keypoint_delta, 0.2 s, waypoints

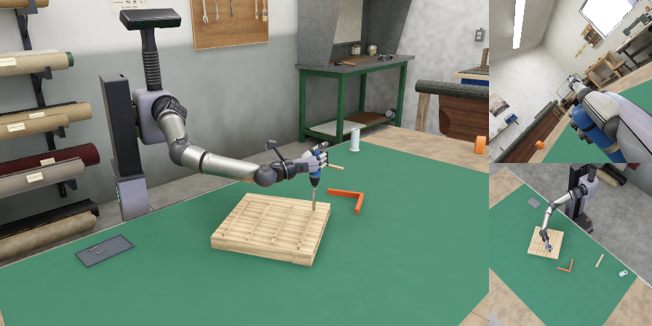R 221 414 1132, 59 -14 80, 80 -5 -60, 0, tips 57 79 66, 18 39 77, 4 33 72, -10 38 73. Base. Camera 654, -2 37 93, 100 4 0

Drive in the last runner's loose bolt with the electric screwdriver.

R500503499496499503503498497t496502501i500499496m500500495r500499497 B500500500
